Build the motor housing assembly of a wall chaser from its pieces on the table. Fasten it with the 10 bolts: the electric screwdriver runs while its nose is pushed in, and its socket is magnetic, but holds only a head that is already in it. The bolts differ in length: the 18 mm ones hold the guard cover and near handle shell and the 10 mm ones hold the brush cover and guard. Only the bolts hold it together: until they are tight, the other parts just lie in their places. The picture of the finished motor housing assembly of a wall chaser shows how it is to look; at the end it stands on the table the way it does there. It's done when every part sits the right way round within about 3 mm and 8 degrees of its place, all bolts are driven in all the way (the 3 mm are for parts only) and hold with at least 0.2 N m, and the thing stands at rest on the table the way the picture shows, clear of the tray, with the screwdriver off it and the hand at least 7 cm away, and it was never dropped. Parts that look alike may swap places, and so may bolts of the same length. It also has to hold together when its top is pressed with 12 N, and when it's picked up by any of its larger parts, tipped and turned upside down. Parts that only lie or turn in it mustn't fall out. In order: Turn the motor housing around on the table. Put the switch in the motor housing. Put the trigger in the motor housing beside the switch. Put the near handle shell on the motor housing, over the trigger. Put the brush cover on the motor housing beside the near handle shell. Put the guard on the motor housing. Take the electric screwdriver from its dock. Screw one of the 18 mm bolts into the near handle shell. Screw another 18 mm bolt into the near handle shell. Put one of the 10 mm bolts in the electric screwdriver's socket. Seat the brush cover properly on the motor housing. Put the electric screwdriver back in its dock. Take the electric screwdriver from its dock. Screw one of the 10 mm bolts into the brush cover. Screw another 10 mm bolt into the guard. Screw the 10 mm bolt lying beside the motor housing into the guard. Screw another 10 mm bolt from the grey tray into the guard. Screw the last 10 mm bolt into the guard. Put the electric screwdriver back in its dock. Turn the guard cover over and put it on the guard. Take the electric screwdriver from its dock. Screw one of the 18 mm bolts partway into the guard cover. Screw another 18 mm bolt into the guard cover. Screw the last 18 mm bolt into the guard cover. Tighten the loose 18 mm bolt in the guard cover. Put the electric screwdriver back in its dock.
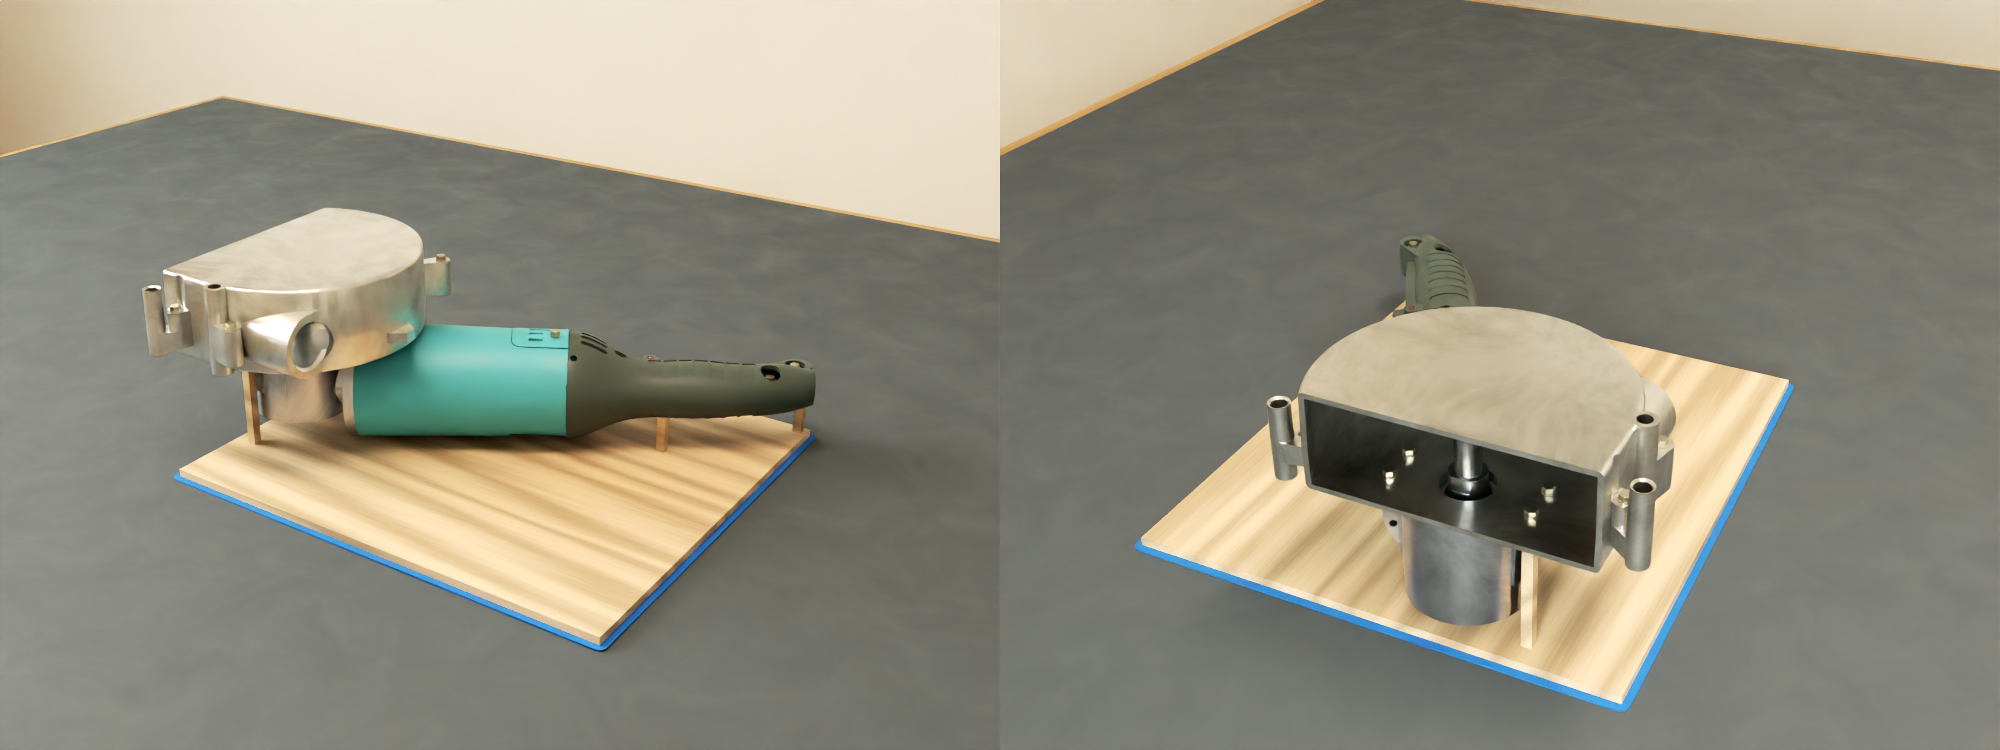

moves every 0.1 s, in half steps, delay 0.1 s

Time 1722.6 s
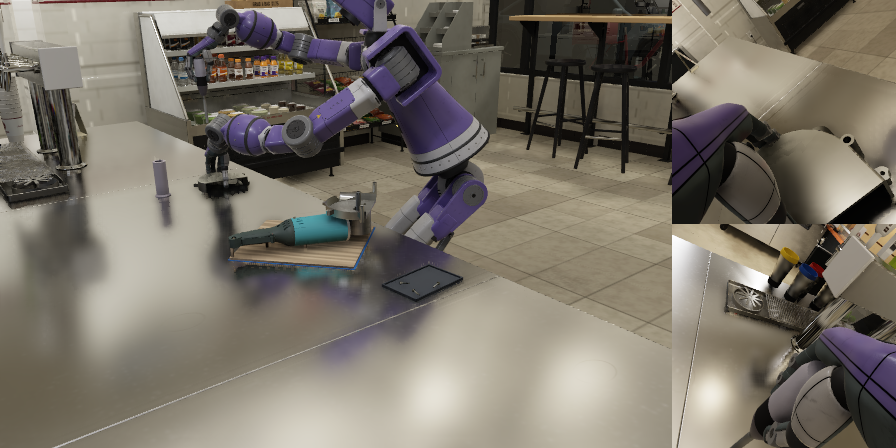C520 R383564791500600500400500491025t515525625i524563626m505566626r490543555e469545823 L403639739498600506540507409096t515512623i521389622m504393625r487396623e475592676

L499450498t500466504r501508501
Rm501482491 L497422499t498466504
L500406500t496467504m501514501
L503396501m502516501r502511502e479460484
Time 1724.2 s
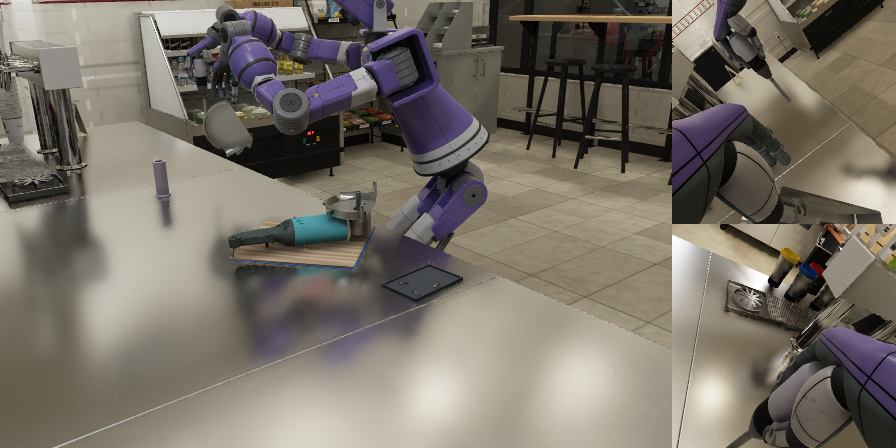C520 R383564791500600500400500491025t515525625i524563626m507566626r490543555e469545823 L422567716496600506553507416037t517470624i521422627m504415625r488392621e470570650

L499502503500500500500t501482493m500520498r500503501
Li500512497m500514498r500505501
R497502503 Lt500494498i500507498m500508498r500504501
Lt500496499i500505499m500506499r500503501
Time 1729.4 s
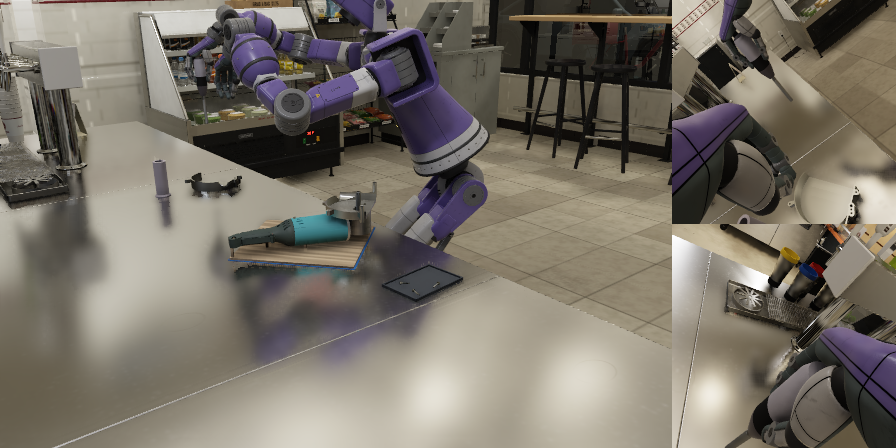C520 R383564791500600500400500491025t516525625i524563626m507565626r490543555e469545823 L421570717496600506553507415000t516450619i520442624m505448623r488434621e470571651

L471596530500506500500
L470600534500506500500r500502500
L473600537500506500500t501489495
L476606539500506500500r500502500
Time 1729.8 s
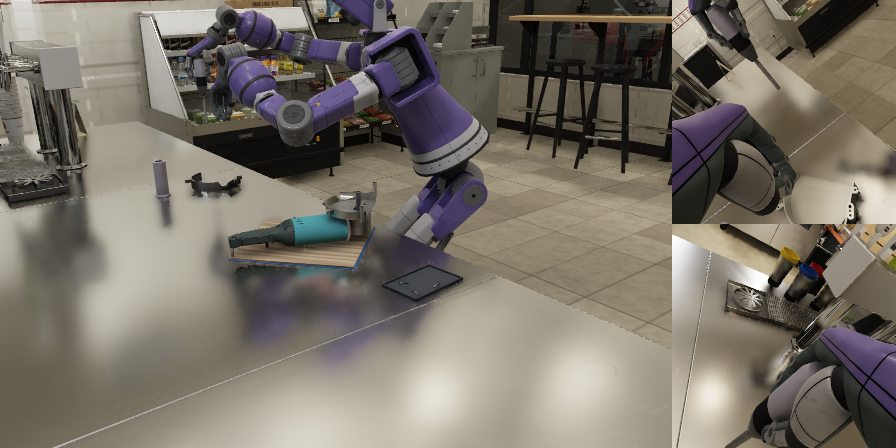C520 R383564791500600500400500491025t516525625i524563626m507565626r490543555e469545823 L415588723497600506549507413000t516450619i520442624m505448623r488436621e472580655

L477604536501506502500m500503499
Rm499482490 L476606532501506502500t502489495r500502500
L472600529500506500500i500514495
Rt503532488 L469600533500506500500r500502500
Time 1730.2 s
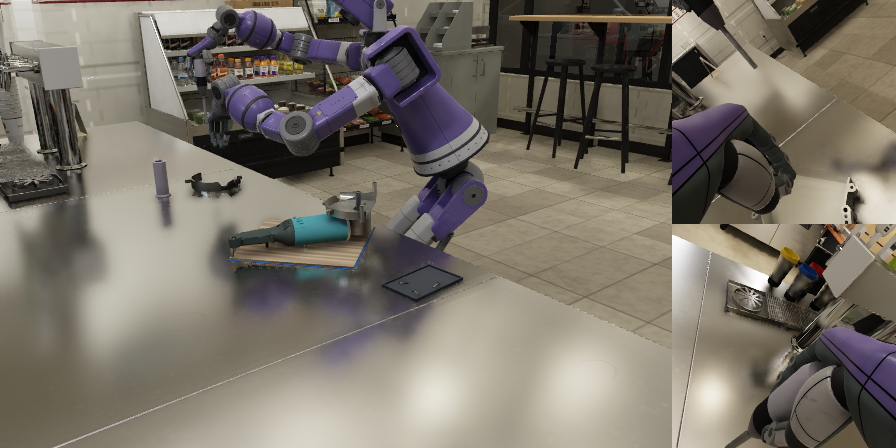C520 R383564791500600500400500491025t516525625i524563626m507565626r490543555e469545823 L409611731497600506545507411000t516449619i520442625m504448623r488438621e474588663

L473596536499506503500m500503499
L477576530499504503500m500504499r500502500
Rt503532489 L483550519501504502500t501488494
L493526509r500502500
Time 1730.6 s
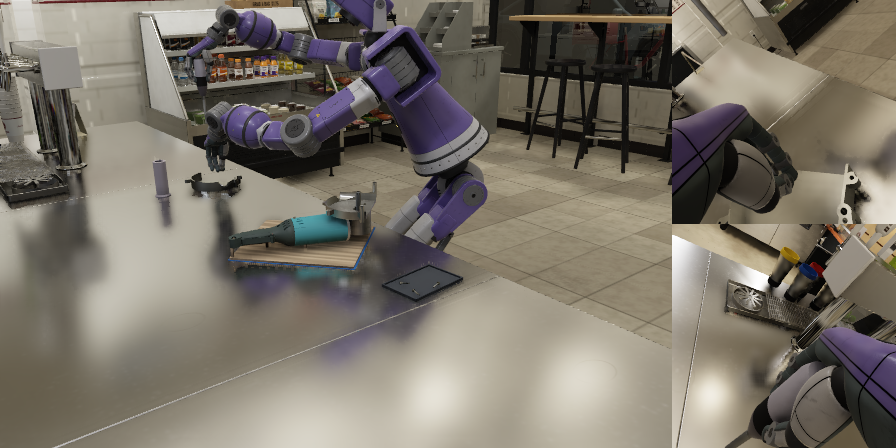C520 R383564791500600500400500491025t516525625i524563626m507565625r490543555e469545823 L403631738498600506541506409000t516449619i522443625m504448623r488440621e474591673

L499508503i498514494
L500500500r500502500
hold
Lt502488494r500502499
hold
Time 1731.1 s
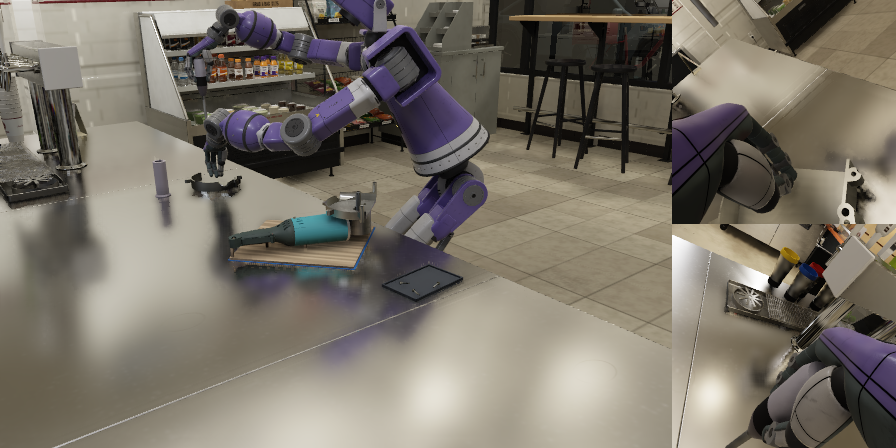C520 R383564791500600500400500491025t516525625i524563626m507565625r490543555e469545823 L402634739497600506540507409000t516449619i521443625m504449623r488444620e474591676

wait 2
B500500502
B500500504
B500500505
B500500506
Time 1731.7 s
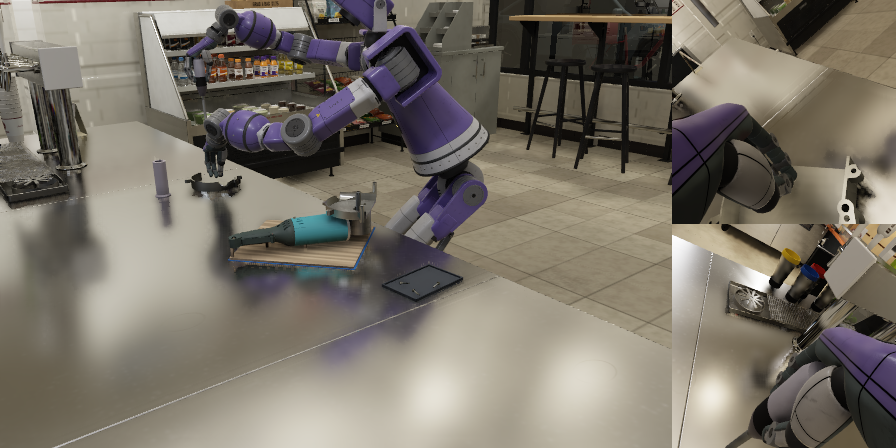C520 R382564790500600500401500490025t516525625i524563626m507565625r490543555e468545823 L402634738497600506541507409000t516449619i521443625m504449623r488444620e474591675

B500500508
B500500510
B500500511
B500500512
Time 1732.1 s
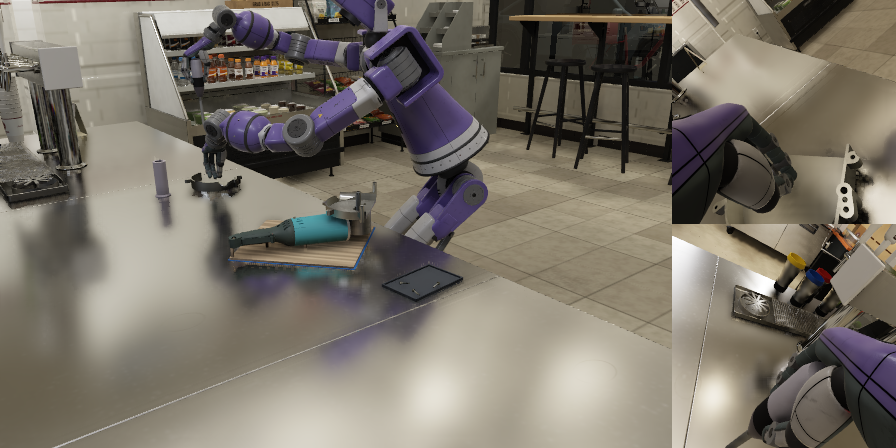C520 R380564785500600500401500487025t516525625i524563626m507565625r490543555e465545820 L402634733497600506544507410000t516449619i521443625m504449623r488444620e476591673

B500500514
B500500515
B500500515
B500500516
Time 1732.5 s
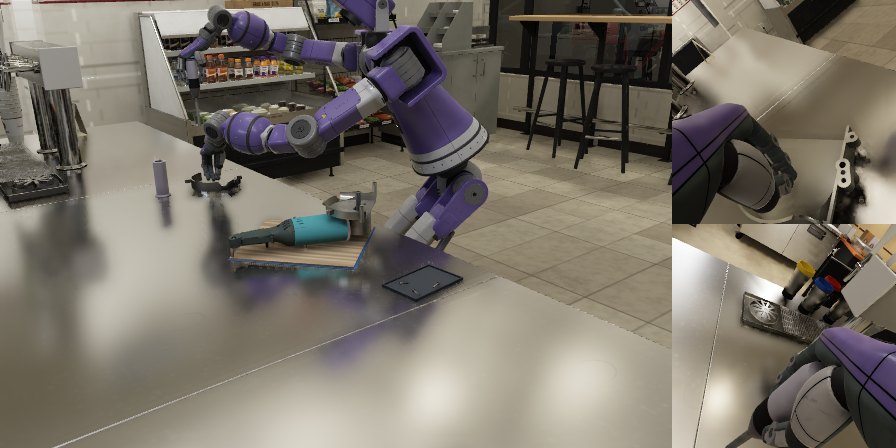C520 R378564777500600500402500483025t516525625i524563626m507565625r490543555e461545816 L402634727497600506547507412000t516449619i521443625m504449623r488444620e479591669

B500500517
B500500518
B500500517
Lr500501500 B500500517
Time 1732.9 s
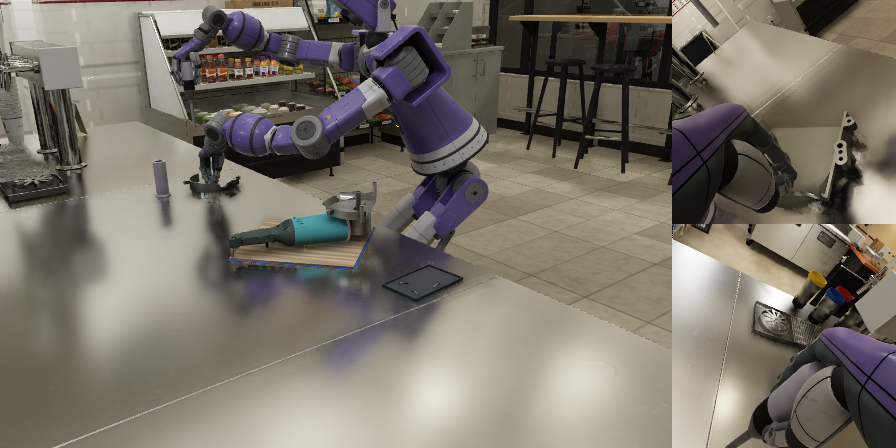C520 R376564769500600500402500478025t516525625i524563626m507565625r490543555e458545812 L402634720496600506551507414000t516449619i521443625m504449623r488443620e481591666

B500500517
B500500517
B500500517
B500500517
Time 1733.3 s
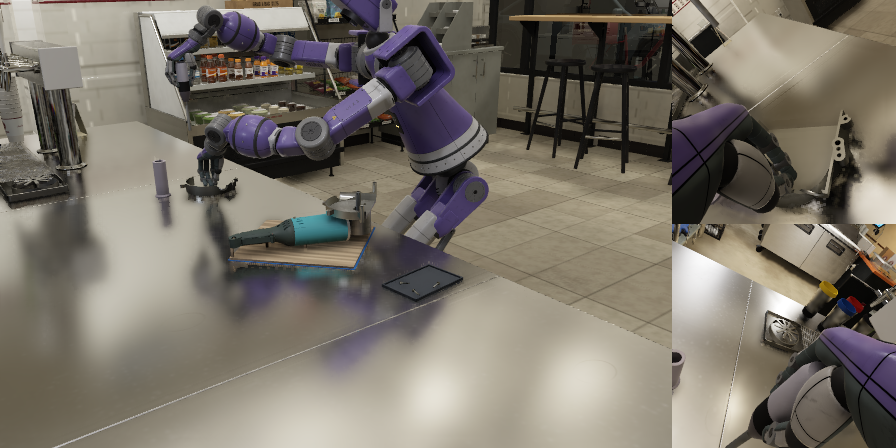C520 R374564760500600500404500473025t516525625i524563626m507565625r490543555e454545807 L403634712496600506556507417000t516449619i521443625m504449623r488443621e484591663

B500500516
B500500514
B500500514
B500500512
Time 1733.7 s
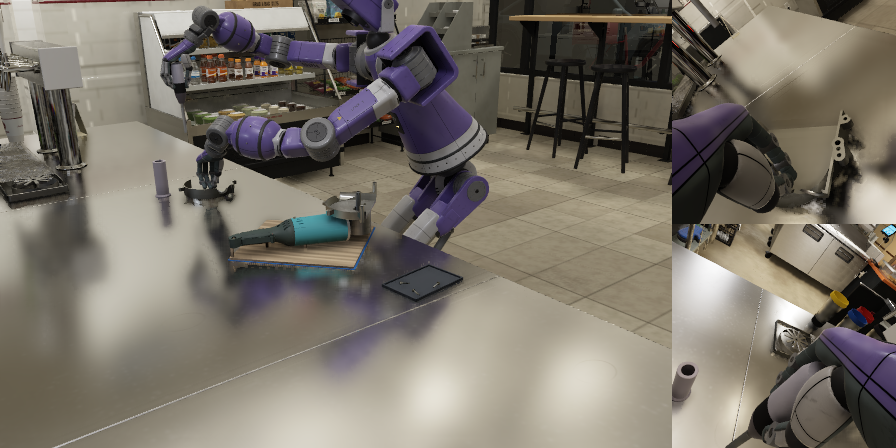C520 R373564751500600500405500469025t516525625i524563626m507565625r490543555e450545802 L404634705496600505559507420000t516449619i521443625m504449623r488443621e488591659

B500500511
B500500510
B500500509
B500500507
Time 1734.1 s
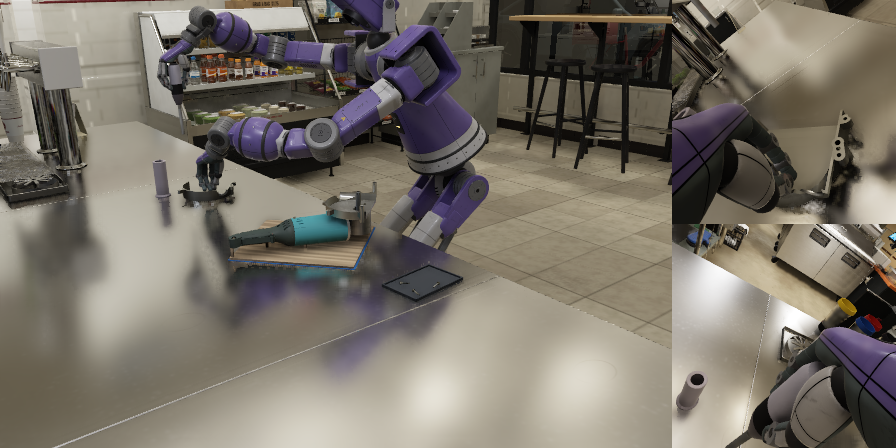C520 R372564745500600500406500465025t516525625i524563626m507565625r490543555e447545798 L405634700496600505562507422000t516449619i521443625m504449623r488443621e491591657

B500500505
B500500504
Ri497484495
B500500505
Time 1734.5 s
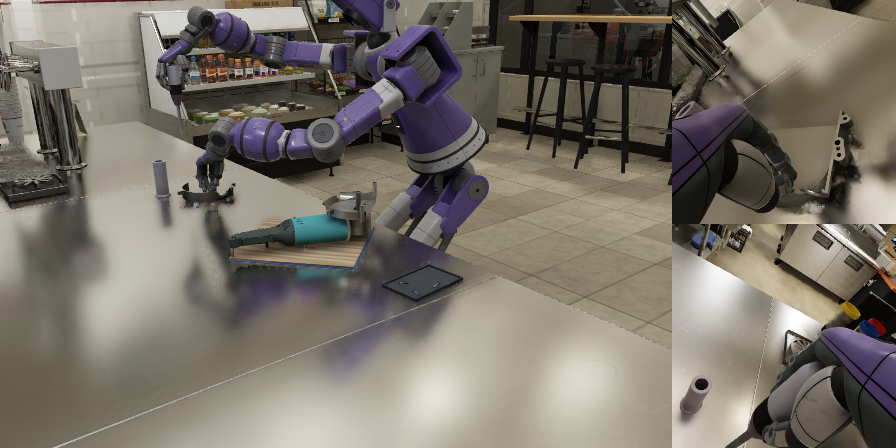C520 R372564742500600500407500464025t516525625i524563626m507565625r490543555e447545797 L405634698496600505563507423000t516449619i521443625m504449623r488443621e491591656

B500500516
B500500534
B500500549
B500500557
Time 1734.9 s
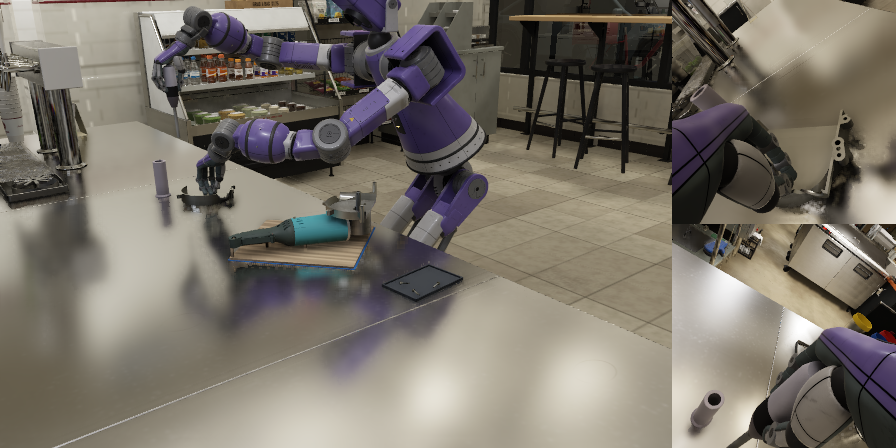C520 R372564730500600499409500458025t515525625i524563626m507566626r490543555e443545791 L408634687495600505569507428000t516449619i521443625m504449623r488443621e495591653

B500500558
B500500552
B500500538
B500500518
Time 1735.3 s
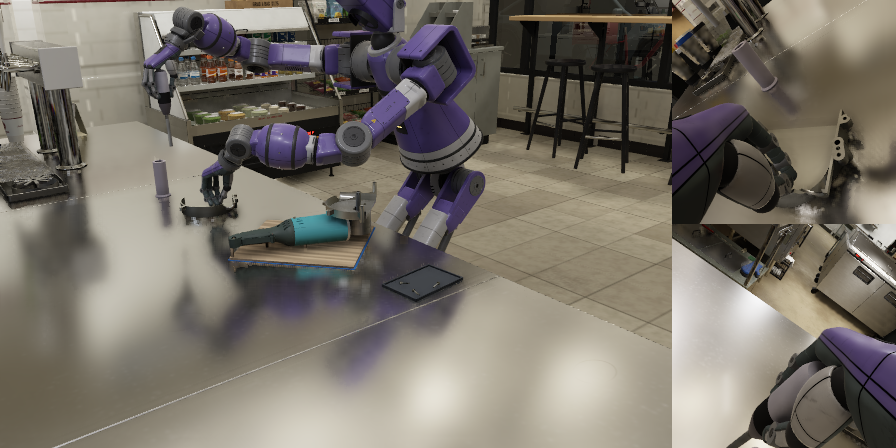C520 R375564697500600500418500442025t515525625i524563626m507566626r490543555e433545769 L418634662494600504580507441000t516449619i521443625m504449623r488443621e511591643

hold
hold
Lt501491496i499513495m500502499
Lt501490495
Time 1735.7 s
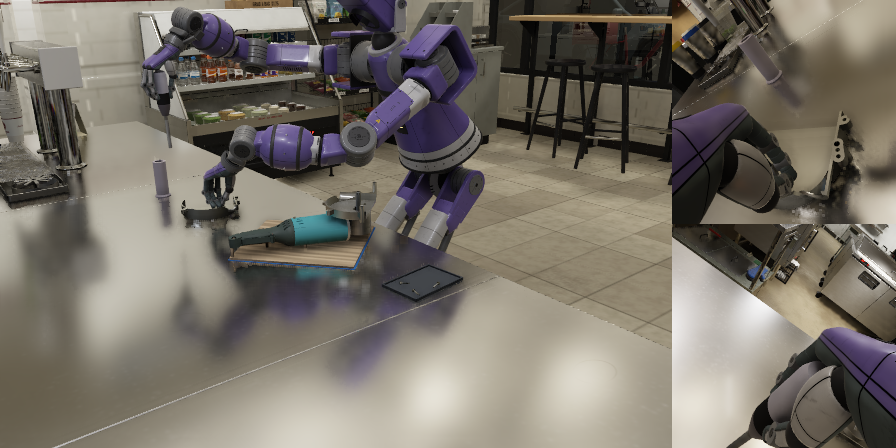C520 R375564697500600500419500442025t515525625i524563626m507566626r490543555e433545768 L418634661495600504581507441000t516449619i521443625m504449623r488444621e512591643

Lt502489495i499514495m500503499r500501500
Lt502487494i499515494m501503498
hold
Li498515494m500504498r500501500
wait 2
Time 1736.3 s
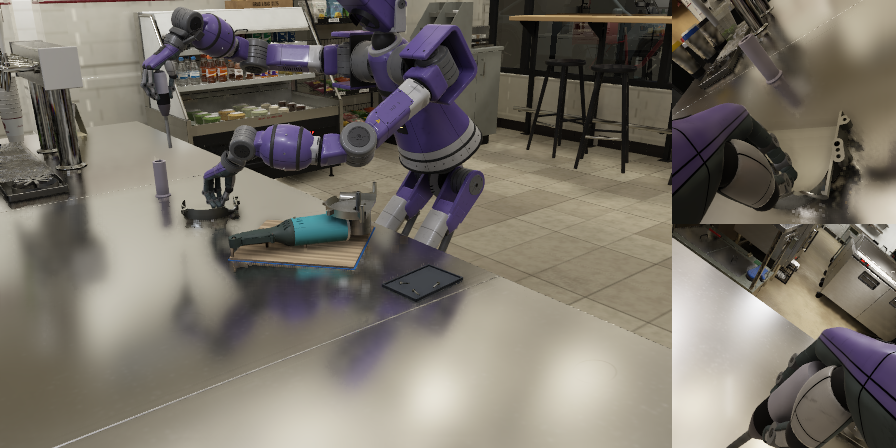C520 R375564696500600500419500442025t515525625i524563626m507566626r490543555e433545768 L418634661495600504581507441000t516449620i520442625m504450623r488445621e512591643

Lt502487493r500501500
hold
Li500516493
Lr500501500
Li499516494
hold
Lr500502499
hold
hold
hold
Rt504532489
Ri497483494
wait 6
R499498503
R490498514
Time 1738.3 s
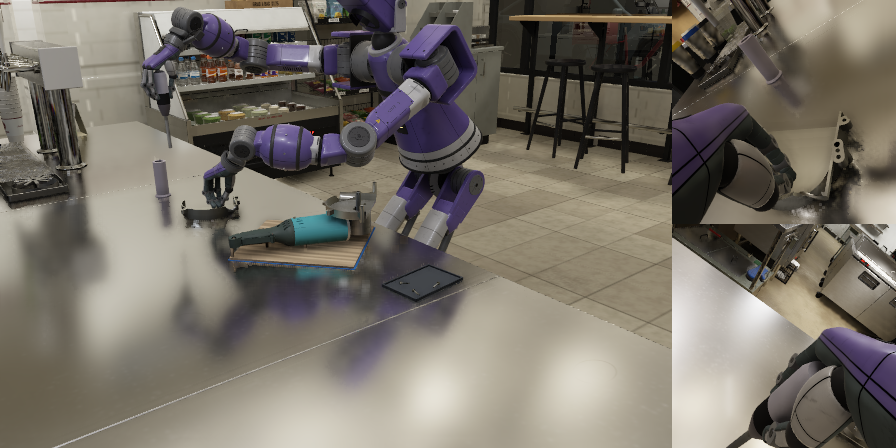C520 R375564696500600500419500442025t515525625i524563626m507566626r490543555e433545768 L418634662495600504581507441000t515448620i520442626m504450623r488446621e512591643

R478500532498500501500
R462504552497500503500
R452508567497500503500
R453528564497500503500
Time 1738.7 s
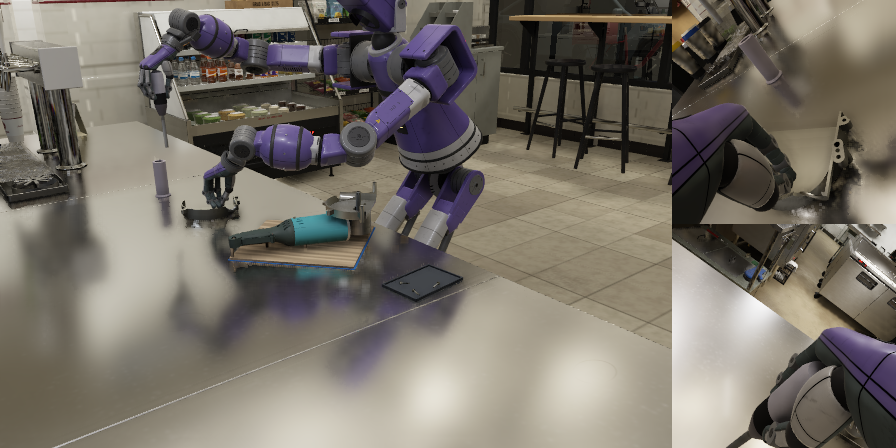C520 R370565703499600499419498442025t515525625i524563626m507566626r490543555e434546771 L418634661494600504581507441000t515448620i520442626m504450623r488446621e512591643

R464554552497500503500
R481576528
R495588508e507534525 Lr500501500
R501588496
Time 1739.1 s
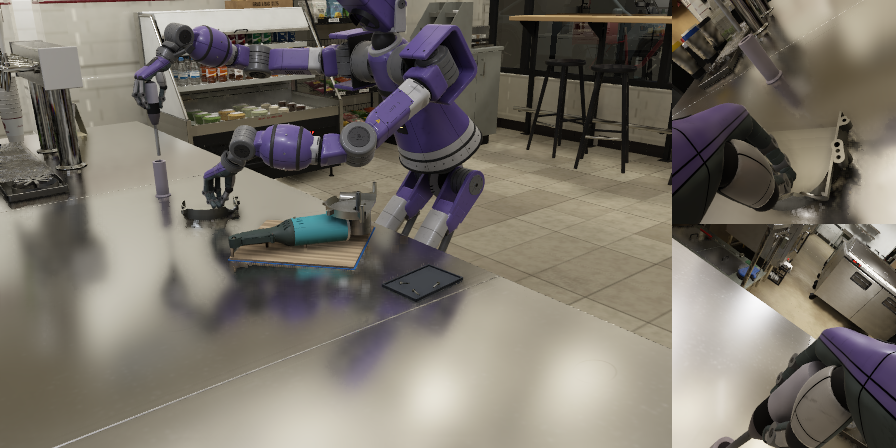C520 R362576714497600496419496442025t515525625i524563626m507565625r490543555e435551777 L418634662494600504581507441000t515448620i520442626m504450623r488446620e512591643

R499580496
R499558496
R501542497 Lr500502499
R504526499t505532489
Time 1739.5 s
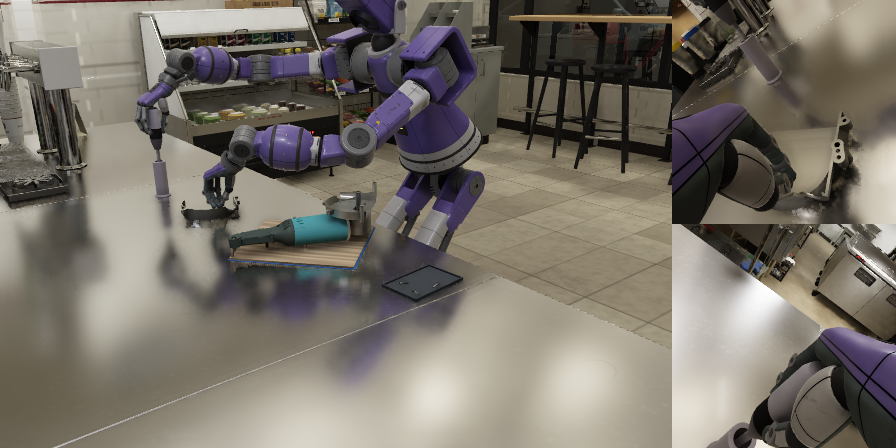C520 R361593713497600497419496442025t515525625i524563626m507565625r490543555e436558780 L418634662494600504581507441000t515448620i520442626m504450623r488446621e512592642

R503520501
R501516502
R500516500t503532489
R499510498m499482491
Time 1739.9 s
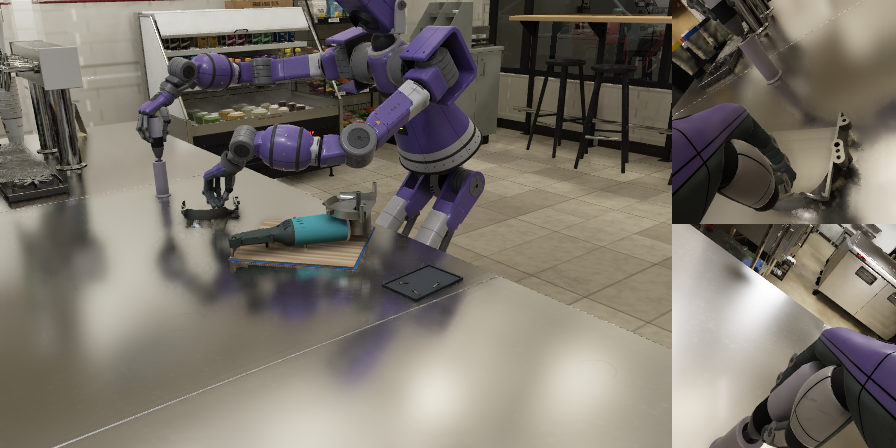C520 R362599713497600497419496442025t517524625i524563626m507565625r490543555e436561780 L418634662494600504581507441000t515448620i520442626m504450623r488447620e512592642

Lr500501500
R502498499
hold
Lr500502499
hold
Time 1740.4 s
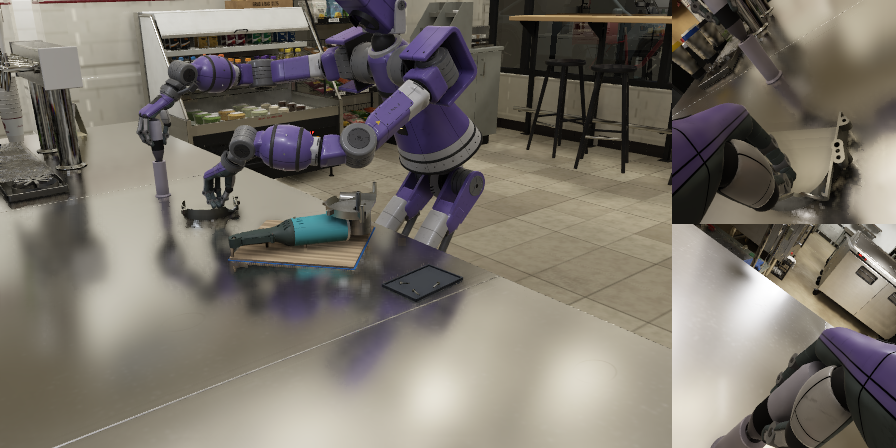C520 R362601713497600496419496442025t516525625i524563626m507565625r490543555e436561780 L418634662494600504581507441000t515448620i520442626m504450623r488447621e512592642

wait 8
Rt502532489
hold
hold
R500500500i497484494
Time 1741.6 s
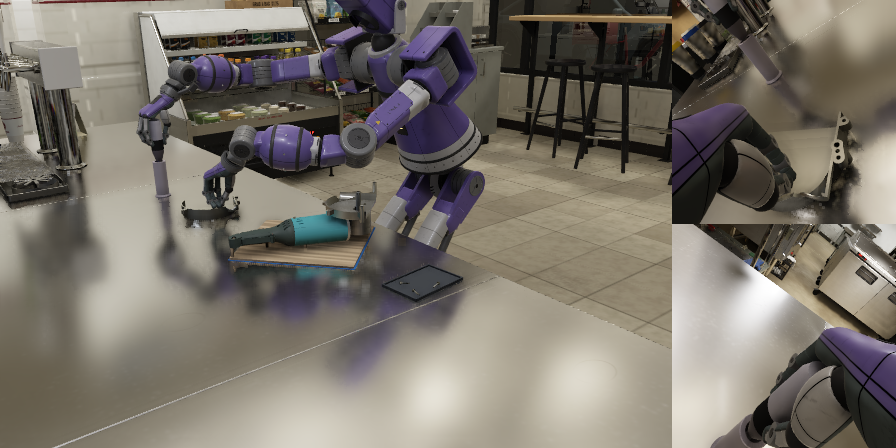C520 R362600713497600496419496442025t515525625i524563626m507565625r490543555e436561780 L418634662495600504581507441000t515448620i520442626m504450623r488447621e512592642

Rt504532489
R500500500
R500500500
R498504501
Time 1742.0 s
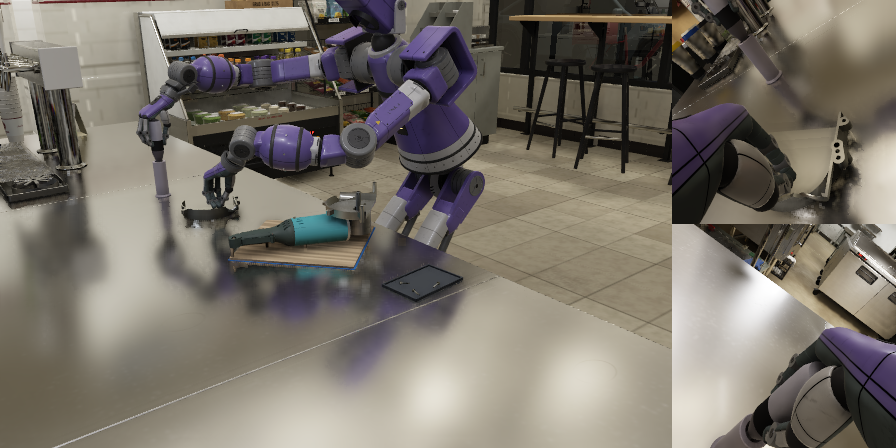C520 R362601713497600496419496442025t515524625i523563626m507565625r490543555e436561780 L418634662495600504581507441000t515448620i520442626m504450623r488447620e512592642

R498506501
R499504498
R500504500 Lr500501500
R500504500
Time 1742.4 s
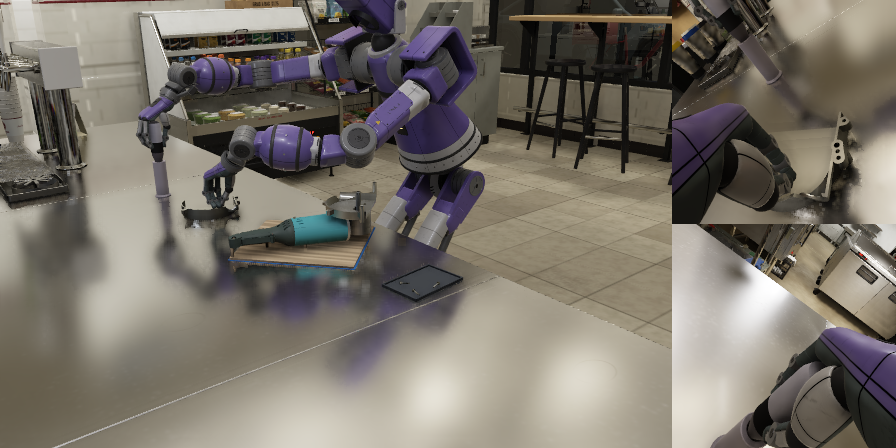C520 R361603713497600496419496442025t515524625i523563626m507565625r490543555e436562780 L418634662495600504581507441000t515448620i520442626m504450623r488447620e512592642

R501504502
Lr500502499
hold
hold
hold
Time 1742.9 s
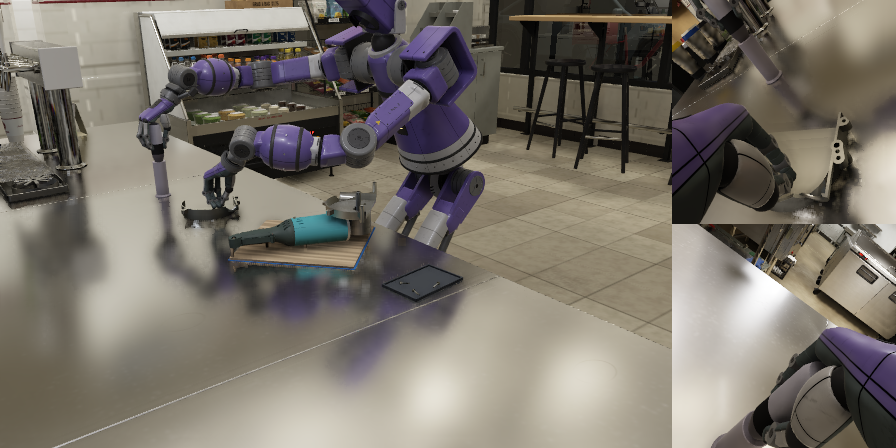C520 R361604713497600496419496442025t515524625i523563626m507565625r490543555e437562780 L418634662494600504581507441000t515448620i520442626m504450623r487448621e512592642

hold
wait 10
R500500500t502523493i498489496m499487494
Rt501507499i499497499m500496499
Rt500499500i500501500m500501500
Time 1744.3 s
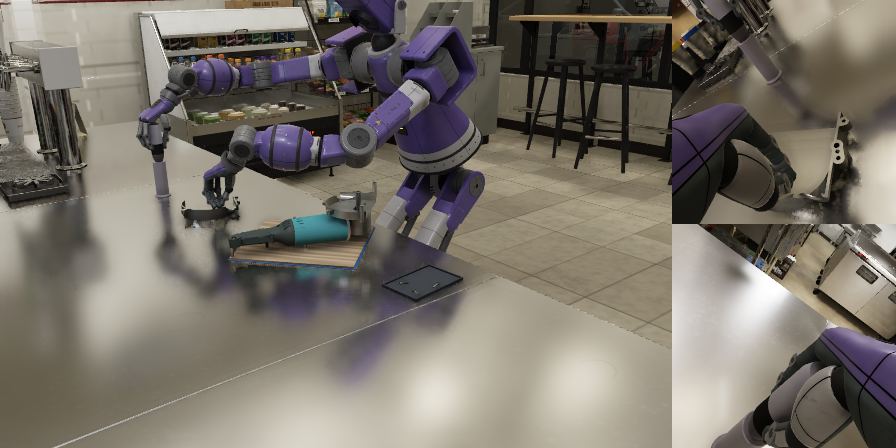C520 R361604713497600496419495442026t516524625i523564626m506565625r490543555e437562780 L418634662494600504581507441000t515448620i520442626m504450623r487448620e512592642

Rt500499500i500501500m500502500
Rt500498500i500501500m500503500
Rt500498500i500502500m500503500
Rt500495500i500507500m500506500r500499502
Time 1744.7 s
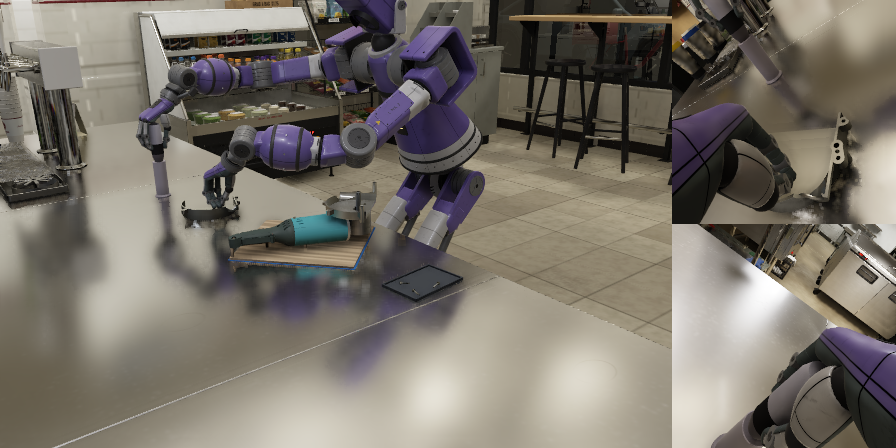C520 R361604713497600496419496442031t516521625i523567626m506568626r490543555e436562780 L418634662494600504581507441000t515448620i520442626m504450623r487448620e512592642

Rt500492499i500512499m500510500r500498506
Rt500489499i500515499m500514500r500497507
Rt500487500i500516500m500516500r500498506
Ri500511500r500500505
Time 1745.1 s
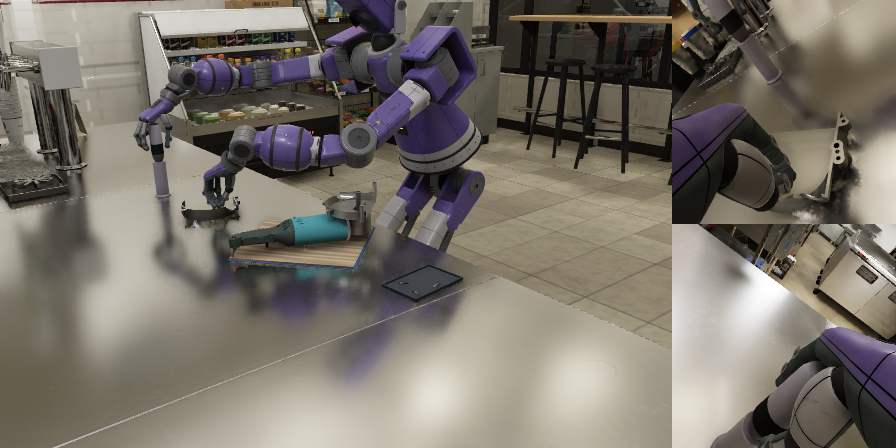C520 R361604713497600496419496442059t515510624i523584626m506584626r490540563e436562780 L418634662494600504581507441000t515448620i520442626m504450623r488448620e512592642

Rr500500503
hold
Rr500500501
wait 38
R502496499 L499496503
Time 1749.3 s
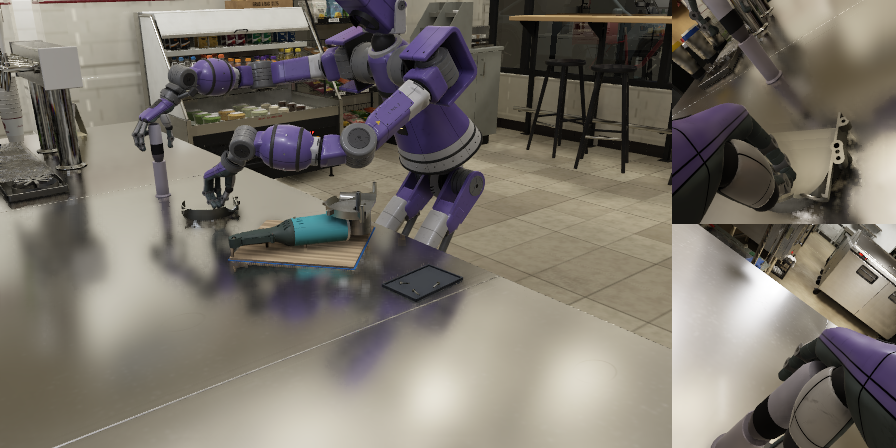C520 R361604713497600496419496442070t515504625i523589625m506589626r490540566e436562780 L418634662494600504581507441000t515448620i520442626m504450623r488448620e512592642

R502490499 L498488505
R501486502 L496480506
R501486502 L497478503
R503480501 L499466503
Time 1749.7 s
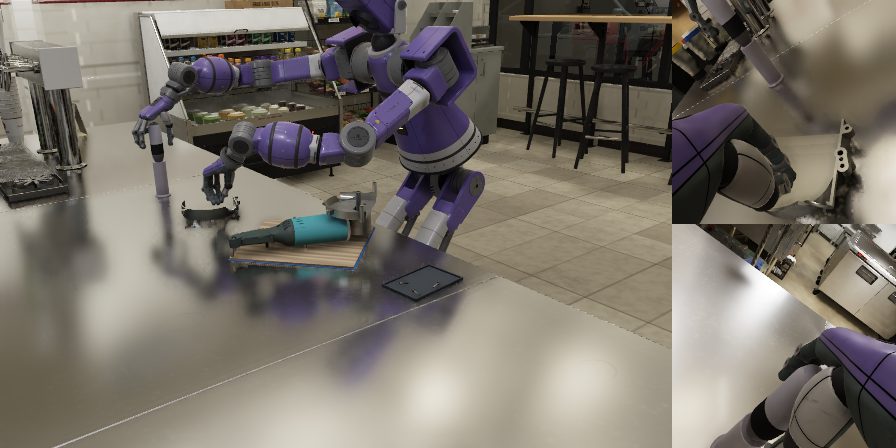C520 R361601713497600496419495442070t515504625i523589625m506589626r490540566e436562780 L418631662494600504581507441000t515448620i520442626m504450623r488449620e511591642

R504470501e501482502 L500450500
R504456501 L506434498
R502444499 L515420494
R503438501 L529416485
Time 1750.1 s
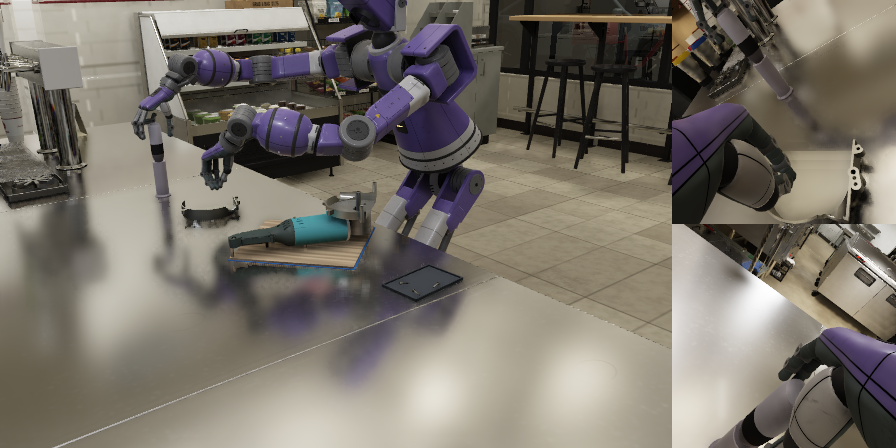C520 R362592713497600496419495442070t515504625i523589625m506589626r490540566e436557780 L419617662494600504581507441000t515448620i520442626m504450623r488449620e511586639

R501430502 L539412477
R501430502 L545416473
R501436502 L548422469
R500450500 L543436472
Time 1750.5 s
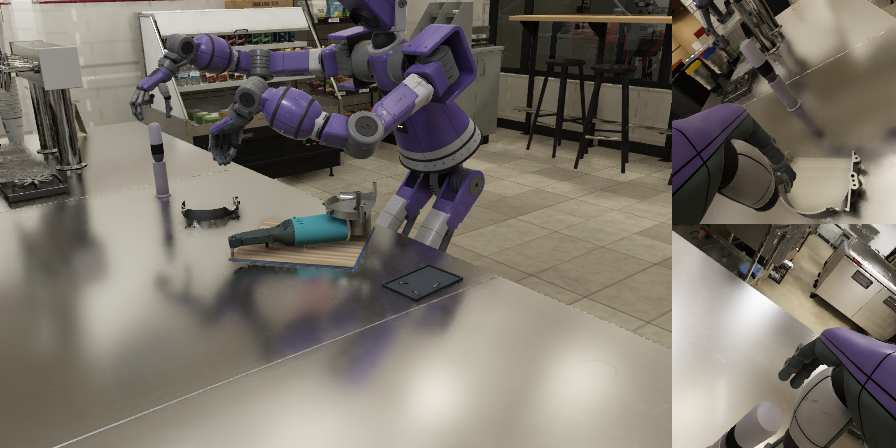C520 R362579714497600496419495442070t515504625i523589625m506589626r490540566e436553779 L427601657494600504581507441000t515448620i520442626m504450623r488449620e514583633

R498464501 L531452480
R499480503 L519470489
L507486495
R500500500
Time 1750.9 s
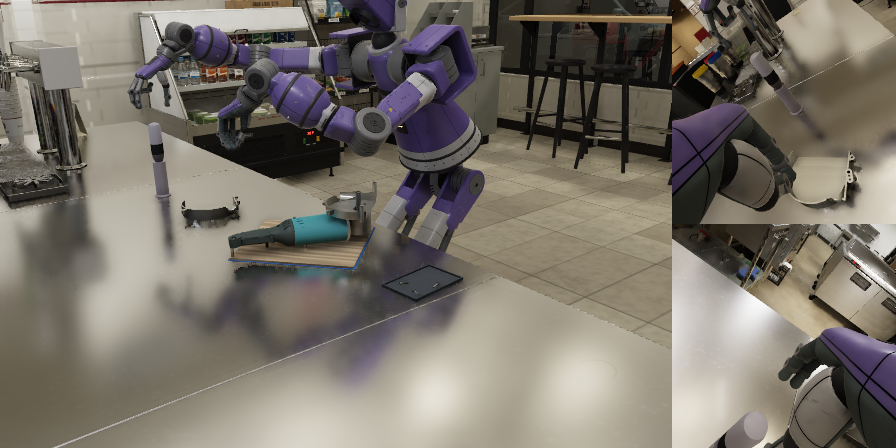C520 R362572714497600496419496442070t515504625i523589625m506589626r490540566e435550777 L433592654494600504580507441000t515448620i520442626m504450623r488449620e518580627

L500500500
hold
hold
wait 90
B500500505
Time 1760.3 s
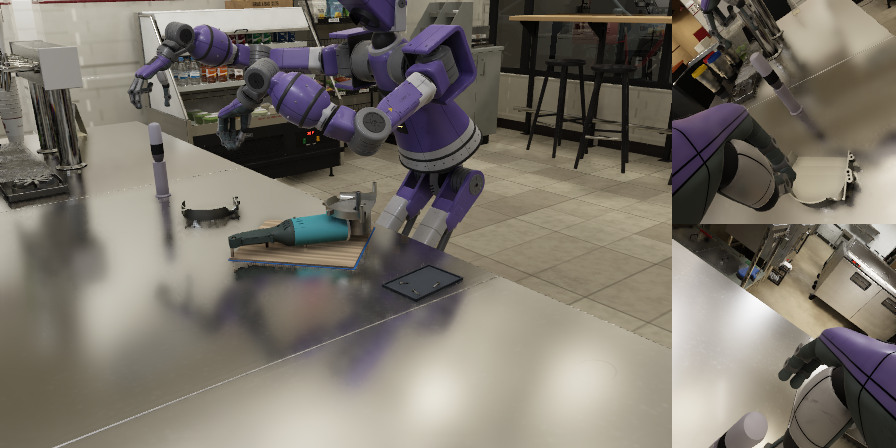C520 R362572714497600496419496442070t515504625i523589625m506589626r490540566e435550777 L433592654495600504580507441000t515448620i520442626m504450623r488449620e518580627

B500500518
B500500536
B500500551
B500500559
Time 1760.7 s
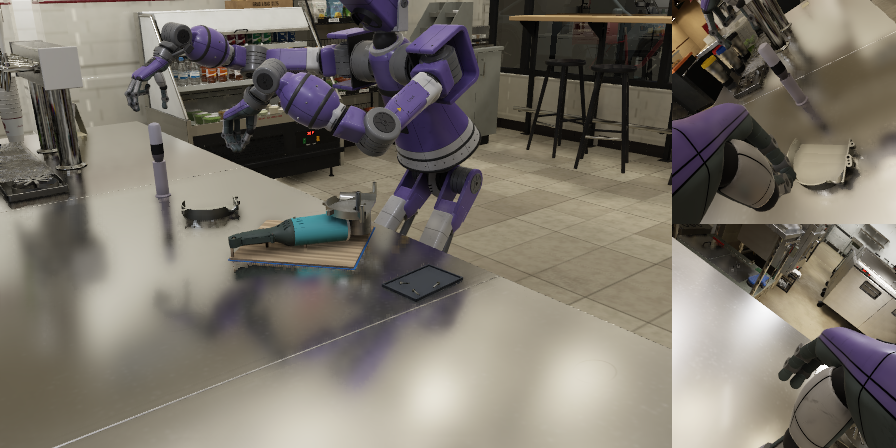C520 R364572700497600496423496436070t515504625i523589625m506589626r490540566e433550771 L439592645494600503585507447000t515448620i520442626m504450623r488449620e523580625

B500500561
B500500554
B500500541
B500500522
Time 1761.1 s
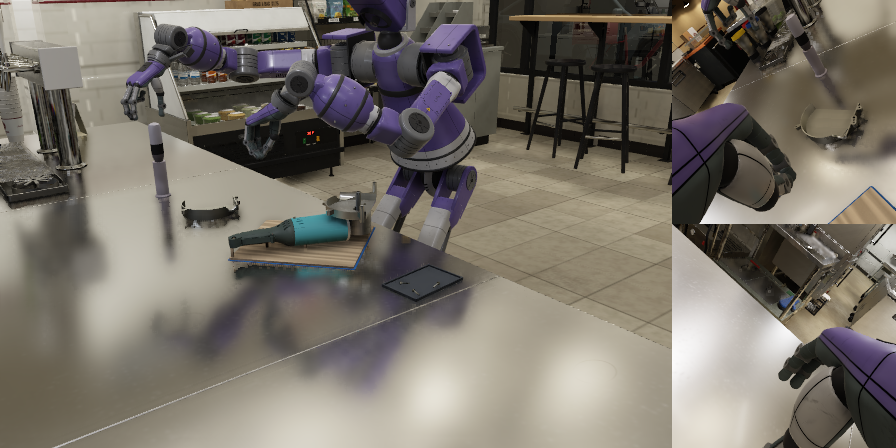C520 R373572665498600496436496423070t515504625i523589625m506589626r490540566e427550745 L457592625494600503593507463000t515448620i520442626m504450623r488449620e545580621

hold
hold
hold
hold
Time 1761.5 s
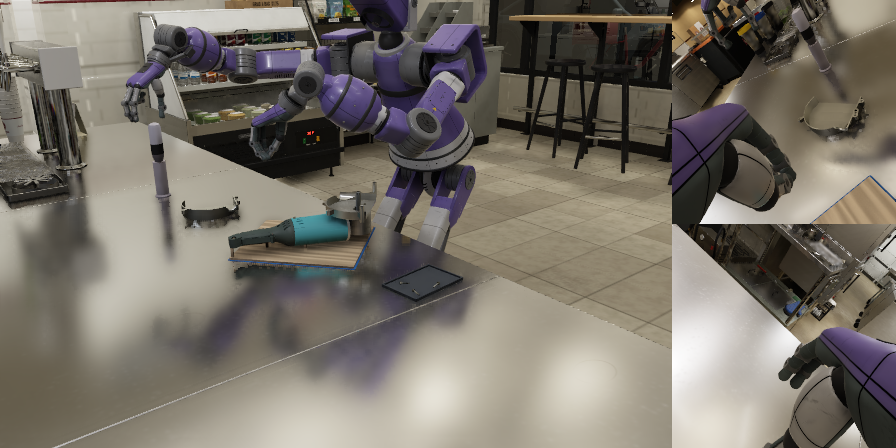C520 R373572664498600496437496422070t515504625i523589625m506589626r490540566e427550744 L458592624494600502593507465000t515448620i520442626m504450623r488449620e546580621

hold
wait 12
R502504499t500501500i500497500m500497500
R512522498500496500500t500506500i500492500m500492500
R526544495502490499500t500510500i500488500m500488500
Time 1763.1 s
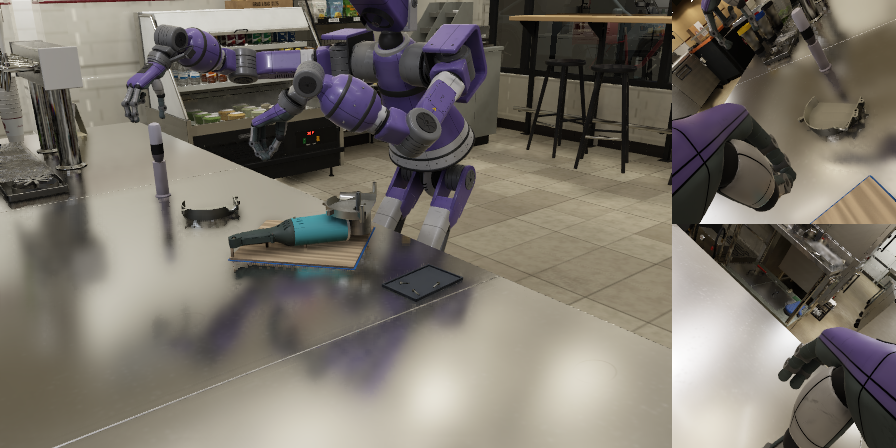C520 R374573663498600496437496422068t515505625i523587625m506588626r490540566e427550744 L458592624494600502593507465000t515448620i520442626m504450623r488449620e546580621

R534570489502486499500t499510500i500488500m500488500
R541588485502482499500t499509500i500488500m500488500
R548598480502480499500t500509500i500489500m500489500
R551596477502480499500t500510500i500495500m500494500
